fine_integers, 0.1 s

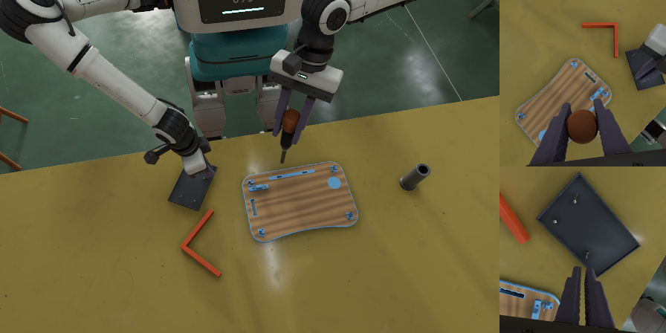R 410 -145 55, -2 20 -98, -98 -17 -2, 7. L 456 48 280, 29 -21 -93, -58 -82 0, 34. Base. Camera 806 -93 871, -43 7 -90, 16 99 0
41040,-14451,5513,-22918,19216,2132,719,45633,4812,28044,28458,-9067,5217,3439,0,0,0

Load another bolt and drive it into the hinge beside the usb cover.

40951,-15010,4121,-22390,20173,1971,859,45621,4854,28129,28471,-9067,5216,2473,1,10,4
